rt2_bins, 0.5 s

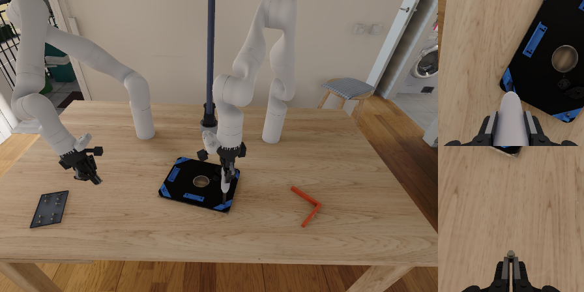R 466 -408 100, 7 37 -93, 99 11 12, 3. L 509 73 191, 0 0 -100, -97 -24 0, 30. Camera 1072 28 783, -77 2 -64, 0 100 4

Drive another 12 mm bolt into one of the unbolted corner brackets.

0 103 213 138 191 145 112 255 129 128 127 128 128 128 254
